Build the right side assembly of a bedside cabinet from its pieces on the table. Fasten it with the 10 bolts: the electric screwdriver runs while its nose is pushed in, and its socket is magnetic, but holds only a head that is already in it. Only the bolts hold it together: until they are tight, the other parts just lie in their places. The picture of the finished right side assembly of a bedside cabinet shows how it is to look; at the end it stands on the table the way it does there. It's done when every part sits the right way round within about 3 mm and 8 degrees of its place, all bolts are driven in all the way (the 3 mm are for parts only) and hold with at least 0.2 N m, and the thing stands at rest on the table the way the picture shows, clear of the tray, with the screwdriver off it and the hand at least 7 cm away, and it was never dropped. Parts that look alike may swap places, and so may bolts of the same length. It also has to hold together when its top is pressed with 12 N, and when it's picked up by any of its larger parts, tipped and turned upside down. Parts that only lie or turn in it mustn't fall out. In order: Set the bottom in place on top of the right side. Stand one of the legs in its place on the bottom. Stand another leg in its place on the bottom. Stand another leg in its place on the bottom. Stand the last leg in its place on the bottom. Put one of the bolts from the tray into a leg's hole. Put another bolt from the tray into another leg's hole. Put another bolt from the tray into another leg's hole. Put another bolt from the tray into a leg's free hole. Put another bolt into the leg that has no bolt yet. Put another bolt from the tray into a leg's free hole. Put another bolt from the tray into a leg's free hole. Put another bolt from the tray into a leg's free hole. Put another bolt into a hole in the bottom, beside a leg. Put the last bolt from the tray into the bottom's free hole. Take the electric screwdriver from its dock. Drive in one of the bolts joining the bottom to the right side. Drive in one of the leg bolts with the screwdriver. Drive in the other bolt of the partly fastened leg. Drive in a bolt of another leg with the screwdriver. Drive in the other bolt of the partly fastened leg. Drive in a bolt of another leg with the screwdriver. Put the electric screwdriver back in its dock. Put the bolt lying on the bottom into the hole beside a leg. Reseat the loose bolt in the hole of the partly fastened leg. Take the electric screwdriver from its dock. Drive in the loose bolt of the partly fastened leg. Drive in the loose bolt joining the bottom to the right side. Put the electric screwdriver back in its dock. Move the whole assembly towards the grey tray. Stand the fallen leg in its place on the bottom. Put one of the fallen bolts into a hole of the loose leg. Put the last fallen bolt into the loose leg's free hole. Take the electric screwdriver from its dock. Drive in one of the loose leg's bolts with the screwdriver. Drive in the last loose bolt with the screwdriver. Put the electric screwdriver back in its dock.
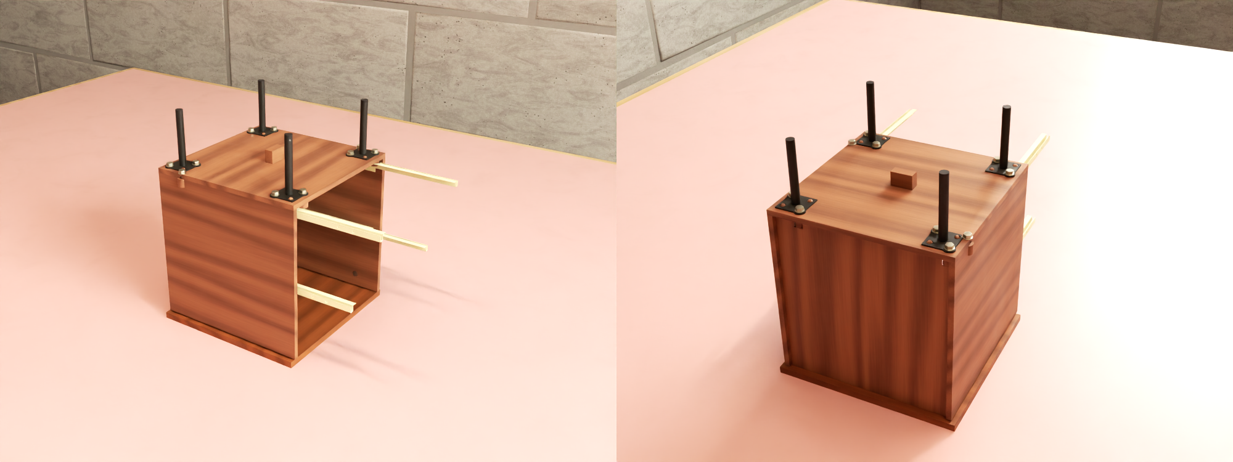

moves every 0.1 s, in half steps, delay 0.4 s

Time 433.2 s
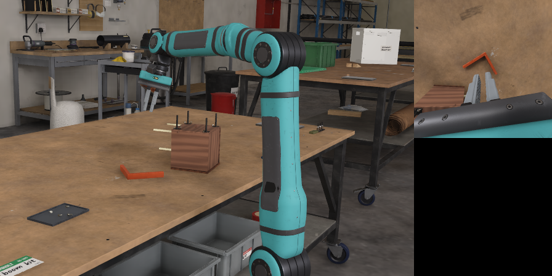C512 R450574718479597487403478494012

R434498387514482505500
R436498385514484505500
R435496383514484505500
R435498381514484505500
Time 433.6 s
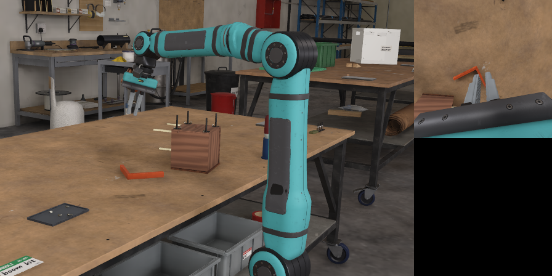C512 R439574698477597493405476482012

R432500380514482505500
R432500380514482505500
R433500382514482505500
R433498382513484503500
